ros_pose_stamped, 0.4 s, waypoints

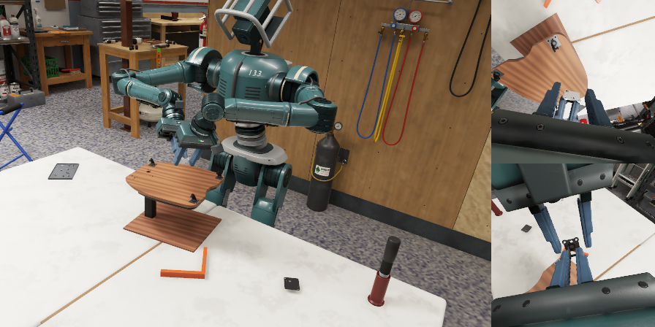R 493 43 324, 47 64 -62, 88 -43 21, 11. L 508 69 322, -1 -43 -90, 87 -44 21, 42. Base. Camera 1336 731 808, -80 -44 -41, -52 85 10
right_pose: {position: {x: 0.4927, y: 0.0430, z: 0.3243}, orientation: {x: -0.739, y: -0.512, z: -0.415, w: 0.143}}
right_gripper: {position: 0.0109}
left_pose: {position: {x: 0.5075, y: 0.0686, z: 0.3222}, orientation: {x: 0.842, y: 0.492, z: -0.115, w: 0.190}}
left_gripper: {position: 0.0419}
base: {forward: 0.0000, left: 0.0000, turn_left: 0.000}

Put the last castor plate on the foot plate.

right_pose: {position: {x: 0.4928, y: 0.0429, z: 0.3245}, orientation: {x: -0.738, y: -0.512, z: -0.415, w: 0.143}}
right_gripper: {position: 0.0000}
left_pose: {position: {x: 0.5071, y: 0.0865, z: 0.3592}, orientation: {x: 0.844, y: 0.489, z: -0.116, w: 0.190}}
